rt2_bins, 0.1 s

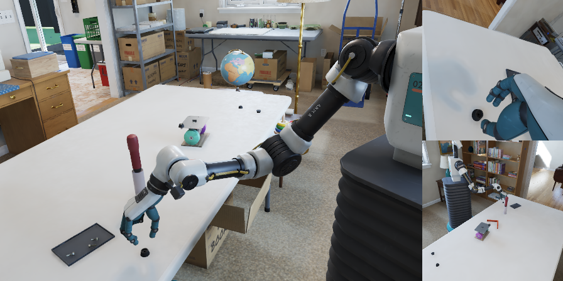R 549 -431 62, 0 0 -100, 97 -25 0, 31, tips 15 24 124, 24 70 125, 6 70 125, -10 40 66, -21 39 59. Base. Camera 806 277 682, -52 -74 -43, -81 59 -4

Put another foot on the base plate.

0 128 128 124 128 128 128 173 128 128 128 128 128 128 128 128 128 128 128 128 128 128 128 128 128 128
